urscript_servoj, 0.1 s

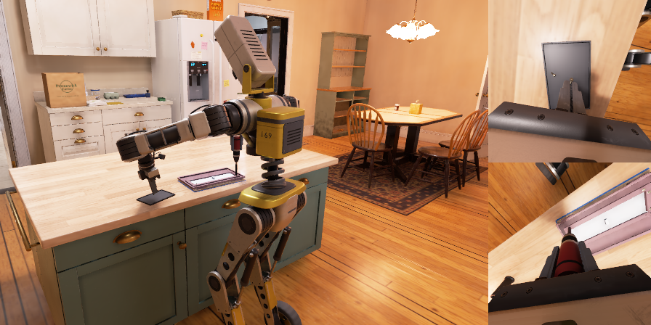R joints 76 65 -81 123 -97 90 -93, 360 -253 173, 0 0 -100, 50 87 0, 35. L joints 65 44 -86 87 -98 67 -60, 467 190 42, 0 -22 -98, -98 19 -4, 2. Torso joints 423. Base. Camera -730 1027 620, 60 -74 -30, -77 -63 2
servoj([1.3226, 1.1422, -1.4140, 2.1514, -1.6947, 1.5696, -1.6178]) # right
rq_move(175) # right
servoj([1.1278, 0.7766, -1.4939, 1.5213, -1.7057, 1.1761, -1.0475]) # left
rq_move(251) # left
set_torso([0.423])
set_base([0.000, 0.000, 0.0000])

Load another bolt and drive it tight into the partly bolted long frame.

servoj([1.3233, 1.1459, -1.4117, 2.1499, -1.6923, 1.5710, -1.6231]) # right
rq_move(255) # right
servoj([1.0534, 0.8337, -1.4051, 1.4795, -1.5233, 1.0890, -1.1681]) # left
rq_move(254) # left
set_base([0.000, 0.000, -0.0004])
